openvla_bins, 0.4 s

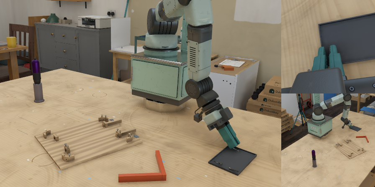R 311 166 953, 48 86 -18, -67 23 -71, 10. Camera 485, 2 -95 -33

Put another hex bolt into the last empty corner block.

126 130 126 128 128 128 28
